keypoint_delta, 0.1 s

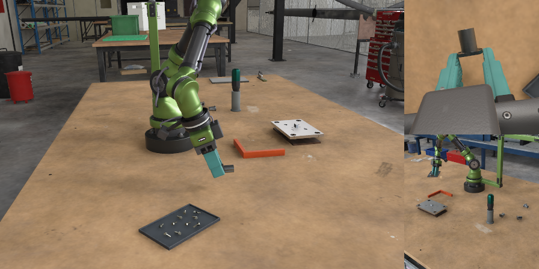R 28 373 859, 35 93 11, 5 10 -99, 29. Camera 1199, -1 32 95, 100 2 0

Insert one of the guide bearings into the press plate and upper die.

R517492522519495474508494532
